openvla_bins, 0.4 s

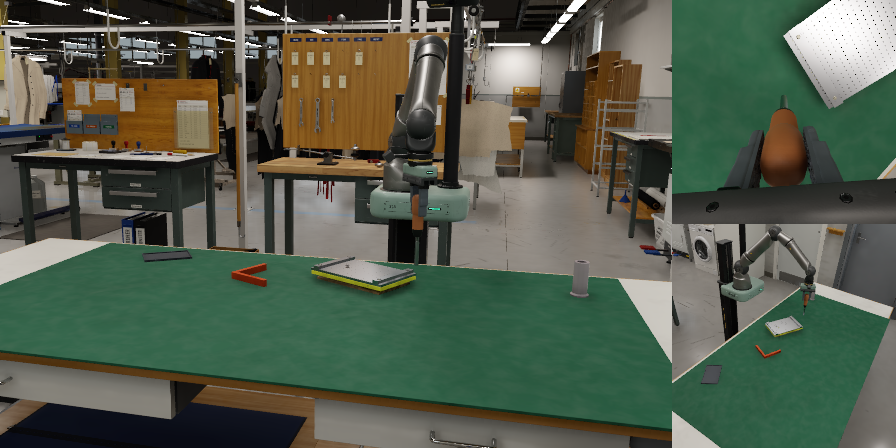R 216 -35 1740, -1 98 19, -33 -18 93, 35. Base. Camera 532, 1 -98 -20

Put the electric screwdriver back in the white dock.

200 122 127 128 130 128 1 128 128 128
